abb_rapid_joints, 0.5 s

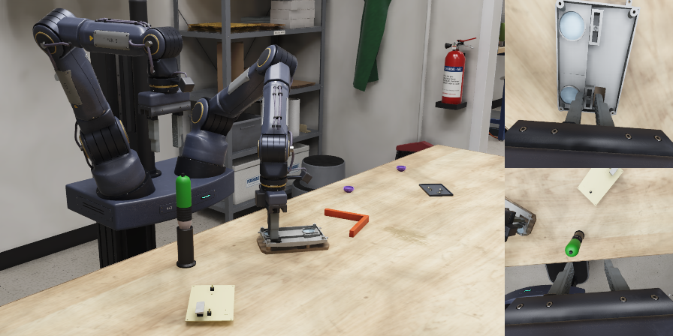R joints 28 12 40 87 -28 88 13, 430 -277 308, 0 0 -100, 0 -100 0, 51. L joints -15 59 15 81 -39 55 -77, 510 -6 37, 0 0 -100, 81 -59 0, 19. Torso joints 455. Base. Camera 1499 -1109 644, -67 69 -28, 72 69 0
T_ROB_R: MoveAbsJ [28.2,12.5,39.8,87.0,-28.0,87.9,13.3], vmax, fine, tool0;
T_ROB_R: g_MoveTo 50.5;
T_ROB_L: MoveAbsJ [-14.6,58.8,14.8,81.5,-38.5,55.5,-76.6], vmax, fine, tool0;
T_ROB_L: g_MoveTo 18.9;
Set_torso [455.0];
Set_base [0.0,0.0,0.0];

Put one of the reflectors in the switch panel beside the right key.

T_ROB_L: MoveAbsJ [-14.9,54.7,15.9,82.1,-36.8,59.1,-76.6], vmax, fine, tool0;
T_ROB_L: g_MoveTo 28.9;
